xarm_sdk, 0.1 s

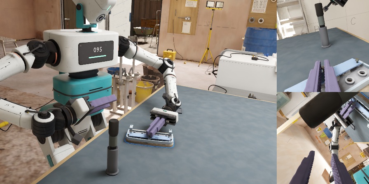R 394 -148 236, -1 100 2, -71 0 -71, 39. L 444 54 52, 19 -96 -20, -98 -18 -5, 8. Base. Camera 1008 -716 566, -61 72 -33, 75 66 6
right.set_servo_cartesian([394.4, -148.5, 236.1, -88.5, 45.0, 1.9])
right.set_gripper_position(262)
left.set_servo_cartesian([444.1, 53.7, 52.3, -167.1, -78.1, -92.1])
left.set_gripper_position(54)
base.move(0.0, 0.0, 0.0)

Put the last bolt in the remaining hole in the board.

right.set_servo_cartesian([394.4, -148.4, 236.2, -88.5, 45.0, 1.9])
left.set_servo_cartesian([444.1, 53.7, 49.3, -167.0, -78.2, -92.1])
left.set_gripper_position(1)
